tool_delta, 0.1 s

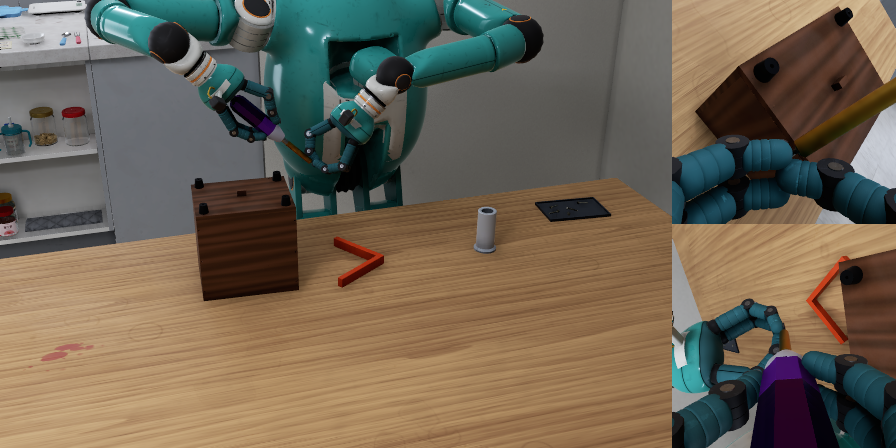R -137 561 1538, 69 71 14, -72 69 1, 21, tips 0 -18 145, 12 19 146, -12 20 146. L -51 655 1560, -68 71 -19, -69 -53 48, 0, tips 0 4 129, 12 -4 130, -12 -4 130. Base. Camera 1650, -1 45 89, 100 1 0

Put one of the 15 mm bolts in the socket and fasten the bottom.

R499499499500500482486t500525488i500478490m500476489 L500500500500500500500t500496498i500502498m500502499
